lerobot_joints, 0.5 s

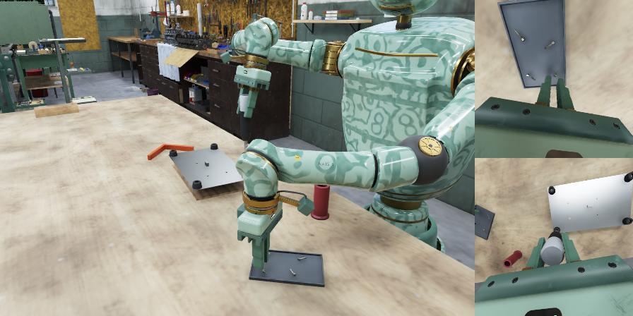R joints 111 48 -83 121 126 -115 111, 483 -187 1003, 26 0 -96, 0 -100 0, 31. L joints 78 13 -58 52 94 -115 13, 643 157 794, -1 0 -100, 83 55 0, 12. Torso joints 238. Base. Camera 958 655 1251, -44 -82 -37, -88 48 -2
{"right_j1.pos": 111.4, "right_j2.pos": 47.9, "right_j3.pos": -83.1, "right_j4.pos": 121.3, "right_j5.pos": 125.7, "right_j6.pos": -115.3, "right_j7.pos": 111.2, "right_grip.pos": 28, "left_j1.pos": 77.7, "left_j2.pos": 12.8, "left_j3.pos": -58.3, "left_j4.pos": 52.2, "left_j5.pos": 93.8, "left_j6.pos": -115.1, "left_j7.pos": 13.1, "left_grip.pos": 11, "t1.pos": 238.1, "forward.pos": 0.0, "left.pos": 0.0, "turn_left.pos": 0.0}

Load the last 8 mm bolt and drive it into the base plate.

{"right_j1.pos": 110.0, "right_j2.pos": 48.4, "right_j3.pos": -83.3, "right_j4.pos": 122.1, "right_j5.pos": 123.9, "right_j6.pos": -114.5, "right_j7.pos": 111.0, "right_grip.pos": 0, "left_j1.pos": 76.8, "left_j2.pos": 12.2, "left_j3.pos": -58.5, "left_j4.pos": 50.5, "left_j5.pos": 91.6, "left_j6.pos": -112.6, "left_j7.pos": 11.7, "left_grip.pos": 11, "t1.pos": 238.1, "forward.pos": 0.0, "left.pos": 0.1, "turn_left.pos": 0.0}
